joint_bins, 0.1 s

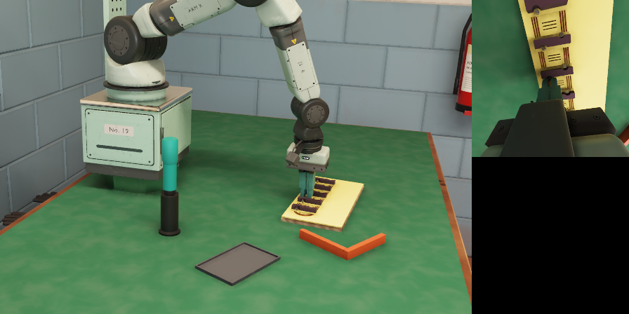R joints 21 59 23 110 -39 17 -55, 446 -18 30, 3 16 -99, 99 -11 1, 5. Camera 577 -1385 552, -21 93 -31, 97 24 4

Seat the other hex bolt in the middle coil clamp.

128 128 128 128 128 128 128 19
